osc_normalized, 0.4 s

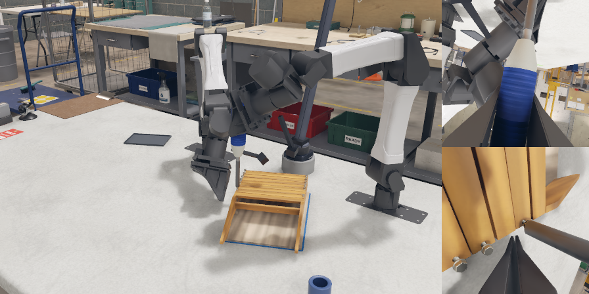R 341 -22 43, 60 21 -77, 66 41 63, 3. L 321 14 225, 2 -89 -46, 100 4 -2, 37. Camera 1151 657 618, -71 -59 -38, -64 77 -2

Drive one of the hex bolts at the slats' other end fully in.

[0.003, 0.000, 0.002, 0.000, 0.000, 0.000, 0.93, -0.002, 0.001, 0.014, -0.006, -0.009, 0.000, 0.28]
